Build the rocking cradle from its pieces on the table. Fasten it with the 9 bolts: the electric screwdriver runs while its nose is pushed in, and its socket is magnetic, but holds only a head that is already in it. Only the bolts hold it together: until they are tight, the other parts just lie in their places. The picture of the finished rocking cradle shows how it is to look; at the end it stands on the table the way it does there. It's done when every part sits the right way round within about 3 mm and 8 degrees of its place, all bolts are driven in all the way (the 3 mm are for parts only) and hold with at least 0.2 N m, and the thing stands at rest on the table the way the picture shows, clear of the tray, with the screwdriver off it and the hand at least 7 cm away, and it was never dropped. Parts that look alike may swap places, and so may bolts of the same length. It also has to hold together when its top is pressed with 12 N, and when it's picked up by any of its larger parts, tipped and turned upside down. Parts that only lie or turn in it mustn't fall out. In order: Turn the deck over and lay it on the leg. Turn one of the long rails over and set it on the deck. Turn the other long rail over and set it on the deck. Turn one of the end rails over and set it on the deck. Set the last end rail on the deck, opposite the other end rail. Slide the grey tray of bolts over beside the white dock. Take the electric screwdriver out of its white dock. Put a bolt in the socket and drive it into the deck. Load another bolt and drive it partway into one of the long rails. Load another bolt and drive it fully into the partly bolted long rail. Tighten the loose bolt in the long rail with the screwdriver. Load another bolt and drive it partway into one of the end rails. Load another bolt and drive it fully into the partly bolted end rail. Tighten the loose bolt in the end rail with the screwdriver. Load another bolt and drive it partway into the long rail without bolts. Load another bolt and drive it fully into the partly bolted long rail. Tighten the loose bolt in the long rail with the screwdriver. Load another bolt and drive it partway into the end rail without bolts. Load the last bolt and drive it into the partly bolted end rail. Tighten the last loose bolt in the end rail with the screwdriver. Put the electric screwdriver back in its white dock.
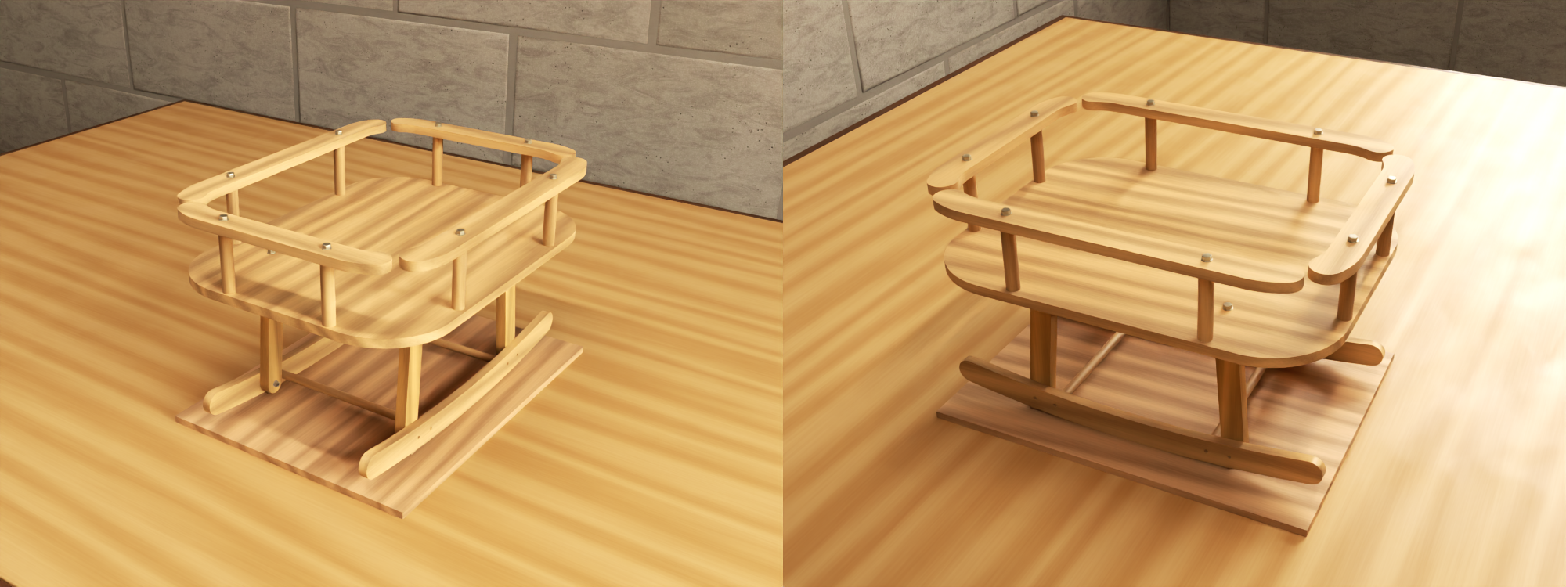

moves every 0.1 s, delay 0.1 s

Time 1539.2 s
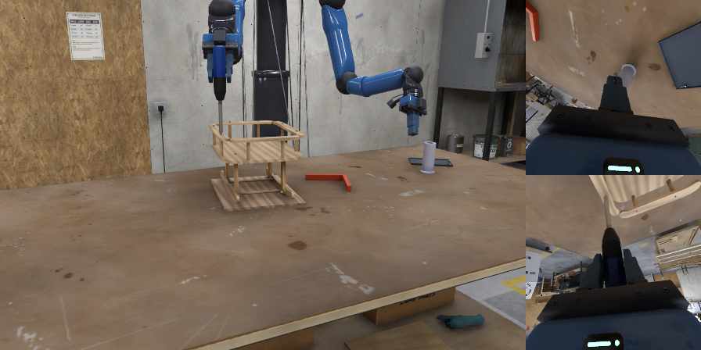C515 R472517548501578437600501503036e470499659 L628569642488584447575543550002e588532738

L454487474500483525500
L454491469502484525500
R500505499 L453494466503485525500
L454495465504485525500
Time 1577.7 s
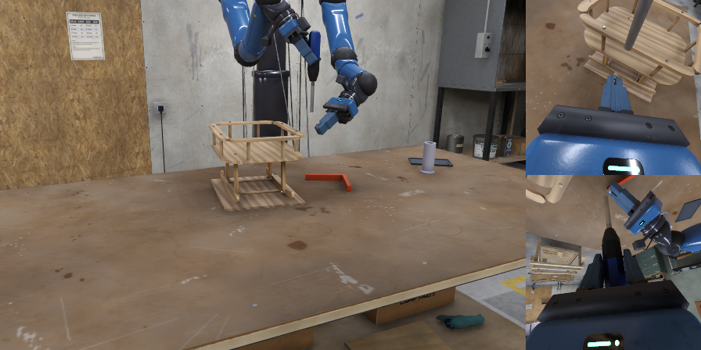C515 R541509584560578482528500596036e488500663 L542557586433556452442500581002e577507693

R504514502
R500507501
R499502501
hold
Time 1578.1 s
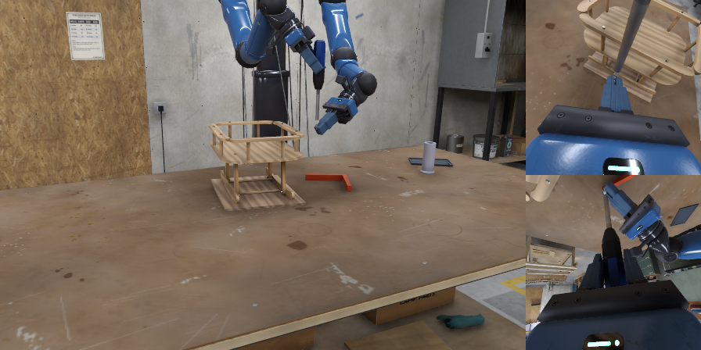C515 R542513584560578484526500596036e488502664 L542557585433556452442500581002e577507692

hold
hold
R499498500
hold
hold
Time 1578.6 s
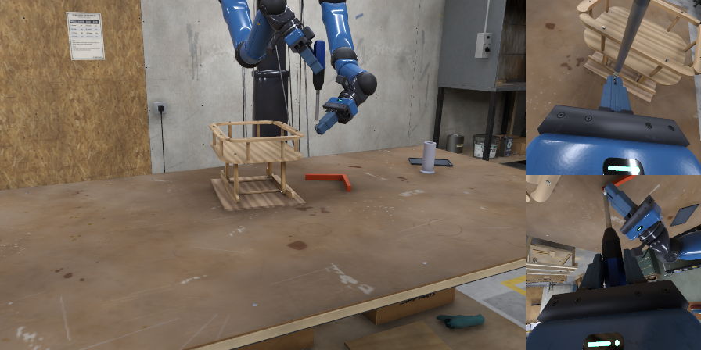C515 R542513584560578484526500596036e488502663 L542557586433556452442500581002e577507692

hold
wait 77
L500497500
L500495500
L500494500
